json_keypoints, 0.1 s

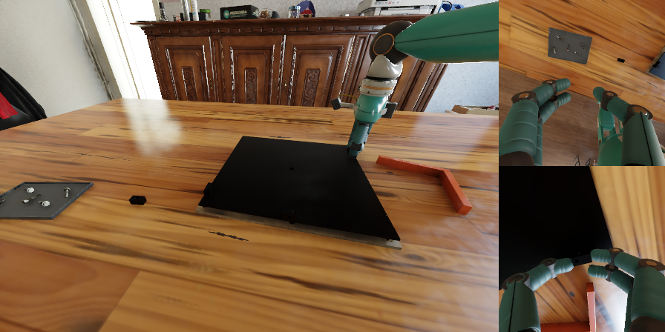R 582 -304 776, 0 0 -100, 81 -59 0, 18, tips 0 -19 129, 12 18 130, -12 15 129. L 423 331 997, 0 0 -100, 8 -100 0, 32, tips 0 25 145, 12 -24 146, -12 -24 147. Base. Camera 193 -6 1000, 84 -6 -54, -7 -100 0
{"right": {"points": [582.3, -304.1, 896.0, 567.0, -292.8, 776.0, 597.9, -315.6, 776.0], "thumb": [0.0, -18.9, 129.3], "index": [11.5, 18.2, 130.4], "middle": [-11.5, 14.9, 129.3]}, "left": {"points": [422.9, 330.9, 1117.0, 424.8, 305.1, 997.0, 420.9, 356.5, 996.9], "thumb": [0.0, 24.7, 145.0], "index": [11.5, -24.2, 146.5], "middle": [-11.5, -23.6, 146.6]}, "base": [0.0, 0.0, 0.000]}

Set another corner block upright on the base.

{"right": {"points": [582.3, -304.0, 895.5, 561.2, -288.4, 775.4, 603.8, -319.8, 775.5], "thumb": [0.0, -27.0, 130.4], "index": [11.5, 24.9, 130.5], "middle": [-11.5, 23.4, 129.8]}, "left": {"points": [422.9, 330.8, 1117.0, 424.9, 305.2, 997.0, 421.0, 356.5, 997.0], "thumb": [0.0, 24.7, 145.1], "index": [11.5, -23.9, 146.4], "middle": [-11.5, -23.5, 146.1]}}
